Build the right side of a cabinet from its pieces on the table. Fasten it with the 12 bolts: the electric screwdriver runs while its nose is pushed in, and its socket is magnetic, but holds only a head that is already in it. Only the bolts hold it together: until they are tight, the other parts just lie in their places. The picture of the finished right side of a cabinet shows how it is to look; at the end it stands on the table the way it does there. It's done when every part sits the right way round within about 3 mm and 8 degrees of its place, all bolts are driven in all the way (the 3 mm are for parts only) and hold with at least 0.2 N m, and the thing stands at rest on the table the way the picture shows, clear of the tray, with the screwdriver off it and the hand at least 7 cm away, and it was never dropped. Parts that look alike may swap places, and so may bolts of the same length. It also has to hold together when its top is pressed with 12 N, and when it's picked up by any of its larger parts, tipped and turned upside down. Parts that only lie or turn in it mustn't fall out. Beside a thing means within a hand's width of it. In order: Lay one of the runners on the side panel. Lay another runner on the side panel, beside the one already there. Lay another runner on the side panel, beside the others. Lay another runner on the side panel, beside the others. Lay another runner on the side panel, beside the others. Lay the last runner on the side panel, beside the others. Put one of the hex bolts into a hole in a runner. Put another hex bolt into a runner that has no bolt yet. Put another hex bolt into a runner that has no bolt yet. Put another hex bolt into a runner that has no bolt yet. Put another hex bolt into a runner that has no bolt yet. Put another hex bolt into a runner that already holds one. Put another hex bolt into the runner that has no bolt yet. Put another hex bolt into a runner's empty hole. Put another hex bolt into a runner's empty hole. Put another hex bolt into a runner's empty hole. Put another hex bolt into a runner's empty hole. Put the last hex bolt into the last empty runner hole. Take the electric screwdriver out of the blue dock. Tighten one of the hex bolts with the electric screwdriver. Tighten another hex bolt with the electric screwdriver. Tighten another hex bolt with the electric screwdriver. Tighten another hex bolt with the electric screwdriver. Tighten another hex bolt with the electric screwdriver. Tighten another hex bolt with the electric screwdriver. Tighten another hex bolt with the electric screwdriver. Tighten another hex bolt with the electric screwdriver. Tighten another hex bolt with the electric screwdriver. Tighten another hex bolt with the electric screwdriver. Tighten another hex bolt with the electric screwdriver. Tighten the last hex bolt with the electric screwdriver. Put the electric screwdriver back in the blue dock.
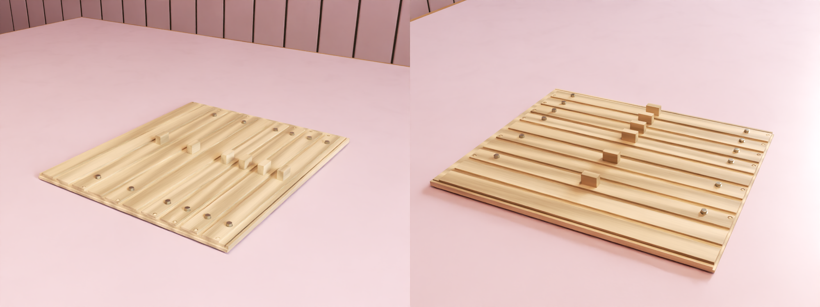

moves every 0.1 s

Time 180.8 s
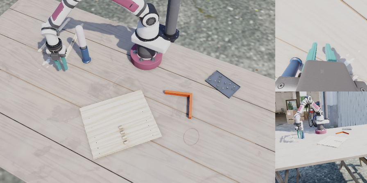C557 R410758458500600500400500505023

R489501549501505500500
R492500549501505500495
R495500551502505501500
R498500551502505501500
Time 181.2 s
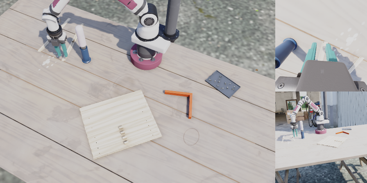C557 R407758480499600500401499513023

R500500550501505500505
R502500551501505500500
R504503550501505500500
R507506549501505500500
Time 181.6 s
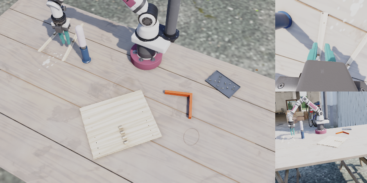C557 R408759502499600500402500520018

R509511544502504500500
R510515537502503500500
R507517523501502500500
R503517510
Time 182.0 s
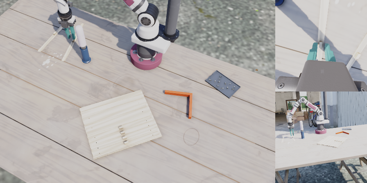C557 R412765515500600500403499524018

R501511504501501500500
hold
hold
hold
hold
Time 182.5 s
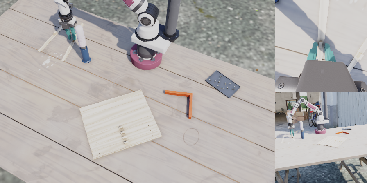C557 R412767515500600501403499525018

hold
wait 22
R500502500
R500506500
R500509500
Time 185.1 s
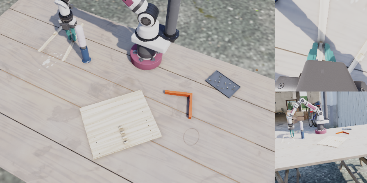C557 R412768515500600501403499525018

R500509501
R500506501
hold
hold
R500500500500500500482
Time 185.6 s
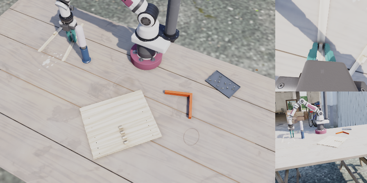C557 R412771515500600501403499525018

hold
hold
hold
hold
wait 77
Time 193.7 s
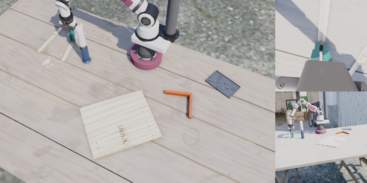C557 R412771515500600501403499525007

R500495499
R500488499
R498482492500497500500
R496478482500493499500
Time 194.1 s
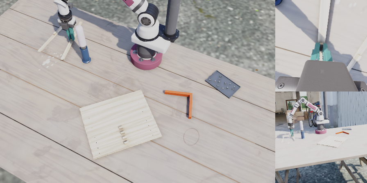C557 R411765513499600502402499522007

R494479470500488499500
R494483459499483500500
R496490452499481500500
R497495449499481500500
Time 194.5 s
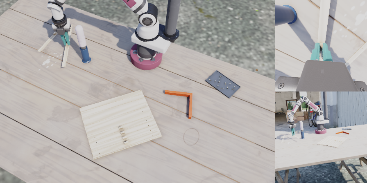C557 R409758494499600502400499497007

R500498449499481500500
R502499449499480500500
R504499450498480500500
R506499450498480500500
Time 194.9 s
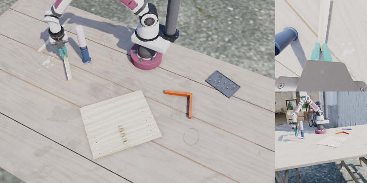C557 R409757475499600502404499471007

R510499450499480500500
R513498451499480499500
R515498452499480499500
R517499452498480500500
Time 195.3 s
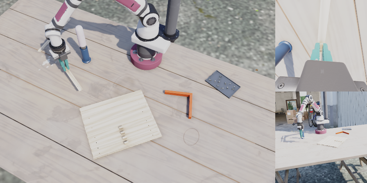C557 R415756451499600502420500440007

R521499453498480500500
R524498455499480499500
R527498457499480499500
R529499459499480499500
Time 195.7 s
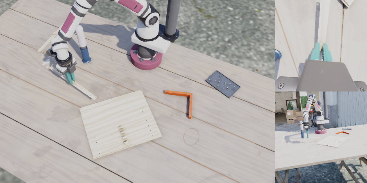C557 R426756431498600501441500419007

R531500460499480499500
R532500460499480499500
R534500462499479499500
R535500464499479499500
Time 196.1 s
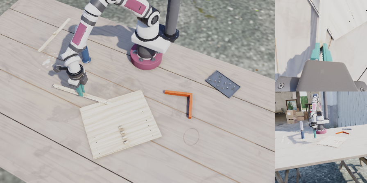C557 R440755414498600501469500405007

R537500466499480499500
R538500469499480499500
R540500471499479499500
R543501473499479499500
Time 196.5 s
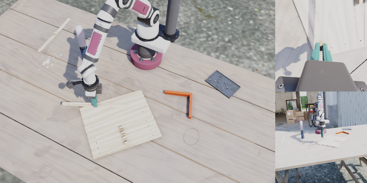C557 R457755401498600500500500400007

R544503476499480499500
R544506479499480498500
R540512484499482498500
R533518489499486499500
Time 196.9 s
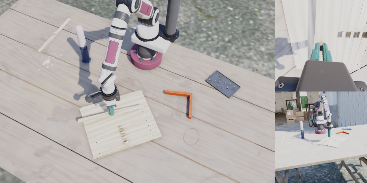C557 R473758393498600499525500403007

R521520494500491499500
R509518498
R503515500
R500510500
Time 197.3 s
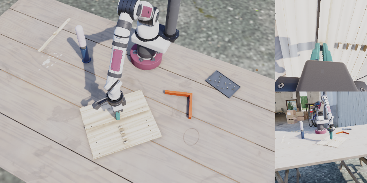C557 R479766391499600499533500406007

R500505500
R500502500
hold
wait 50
R500501500
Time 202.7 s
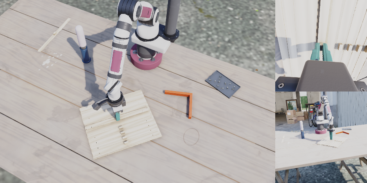C557 R479767391499600499533500406007

R500502500
R500503500
R500503500
R500502501
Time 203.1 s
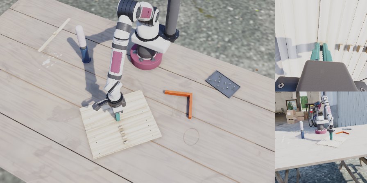C557 R479768391499600499533499406007

R500502501
R500502500
R500502500500500500500
hold
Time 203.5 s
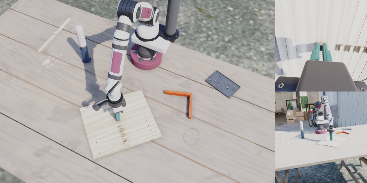C557 R479769391499600499533499406007

hold
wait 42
R500501500500500500514
R500501500500500500509
hold
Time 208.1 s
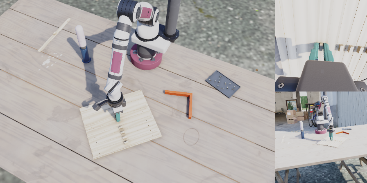C557 R479769391499600499533499406019

hold
hold
hold
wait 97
R500494500
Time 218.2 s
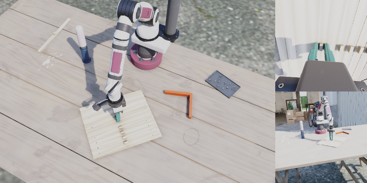C557 R479769391499600499533499406016

R500487500
R495481502500503500500
R487478504500506500500
R475481508501511500500
